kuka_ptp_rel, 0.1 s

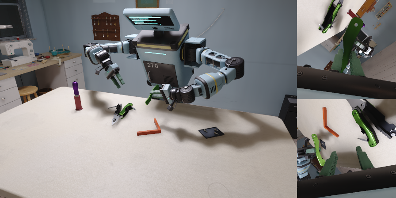R joints 116 47 -87 112 -73 55 -109, 476 -73 194, 1 65 -76, -19 -74 -64, 47. L joints 113 63 -106 103 -5 47 11, 477 163 180, 0 -98 -20, 46 -17 87, 18. Torso joints 384. Base. Camera 1366 670 601, -78 -47 -40, -52 86 0

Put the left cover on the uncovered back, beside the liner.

R: PTP_REL {A1 -3.64, A2 3.34, A3 3.65, A4 -0.13, A5 6.54, A6 -1.53, A7 -6.00}
R: GRIP(52.1)
L: PTP_REL {A1 -3.10, A2 -2.79, A3 2.85, A4 -0.42, A5 3.21, A6 -1.51, A7 -2.57}
L: GRIP(0.2)
